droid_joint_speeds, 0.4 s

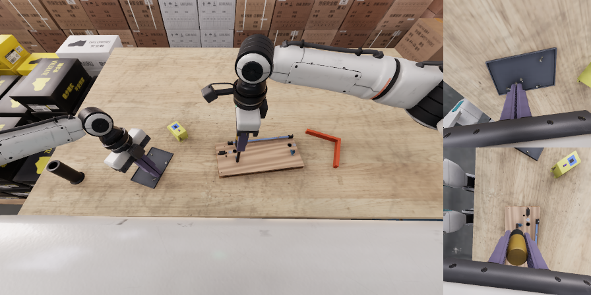R joints 80 22 -87 100 80 -91 -13, 425 -52 158, 0 0 -100, 100 0 0, 34. L joints 55 59 -83 101 86 -65 -73, 379 238 18, -11 -29 -95, 93 -36 0, 2. Torso joints 401. Base. Camera 137 1 594, 52 1 -85, 1 -100 0

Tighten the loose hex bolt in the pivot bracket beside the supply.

[0.03, 0.01, 0.03, 0.02, 0.03, -0.03, 0.01, 0.81, 0.00, 0.00, 0.00, 0.01, 0.00, 0.00, 0.00, 0.97, 0.000, 0.000, 0.000, 0.000]
